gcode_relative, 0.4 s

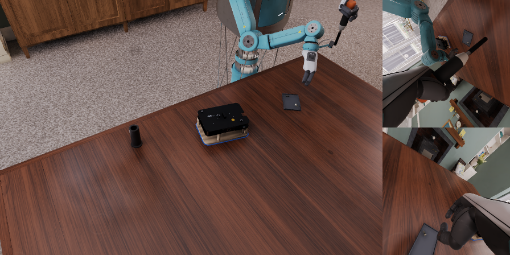R 560 -209 892, 3 -5 -100, 64 -77 5, 6, tips 17 32 106, 18 62 108, 6 44 74. L 550 46 1121, 95 -17 -27, 23 94 24, 0, tips 37 -65 102, 19 -34 73, 6 -34 72. Base. Camera 1139 -1229 1698, -57 40 -72, 57 82 0

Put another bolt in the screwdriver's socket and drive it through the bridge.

T1 G91 G1 X0.0 Y0.0 Z0.0 A0.0 B0.0 C0.0 S6.4
M100 (base) -0.4 -1.1 0.0
